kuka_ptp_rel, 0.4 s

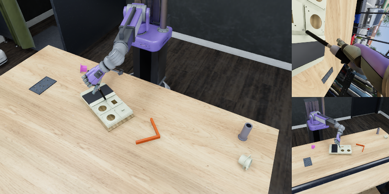R joints -21 95 150 -50 -79 -2, 722 77 170, -12 -78 -61, 97 3 -22, 0, tips 65 96 79, 21 43 86, 5 35 81, -11 34 77, -28 38 73. Torso joints 530. Base. Camera 1426 809 1021, -62 -33 -71, -48 88 1

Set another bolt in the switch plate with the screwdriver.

PTP_REL {A1 -4.02, A2 -0.62, A3 8.5, A4 -12.28, A5 -3.70, A6 -0.35}
